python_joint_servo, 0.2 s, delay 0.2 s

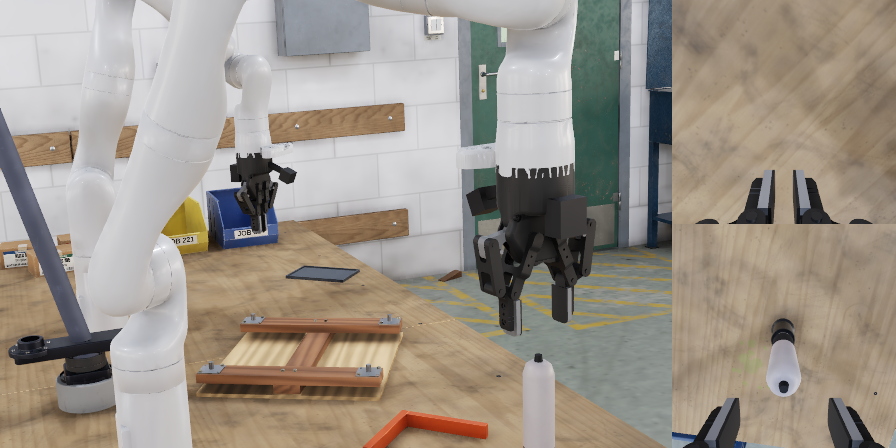R joints -53 29 -8 71 4 80 145, 403 -710 292, 1 0 -100, 99 17 1, 58. L joints 3 15 18 116 -5 49 68, 401 400 181, 1 1 -100, -77 -64 -1, 12. Camera -75 -1509 584, 31 93 -21, 94 -33 -5
right.servo_j([-0.927, 0.505, -0.143, 1.245, 0.063, 1.394, 2.534])
right.gripper.move(0.058)
left.servo_j([0.048, 0.256, 0.306, 2.030, -0.093, 0.862, 1.186])
left.gripper.move(0.012)

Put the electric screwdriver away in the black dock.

right.servo_j([-0.926, 0.502, -0.143, 1.214, 0.063, 1.430, 2.535])
